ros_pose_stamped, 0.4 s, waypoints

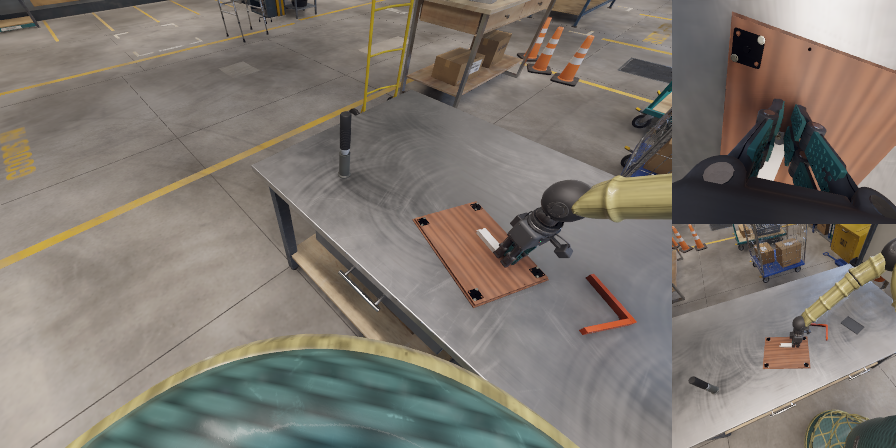R 621 -369 31, 7 4 -100, -50 87 0, 13. Camera 126 14 662, 63 12 -77, 19 -98 0
pose: {position: {x: 0.6211, y: -0.3688, z: 0.0306}, orientation: {x: -0.259, y: 0.965, z: 0.013, w: 0.039}}
gripper: {position: 0.0127}

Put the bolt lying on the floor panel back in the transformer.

pose: {position: {x: 0.6208, y: -0.3685, z: 0.0301}, orientation: {x: -0.259, y: 0.965, z: 0.012, w: 0.036}}
gripper: {position: 0.0036}
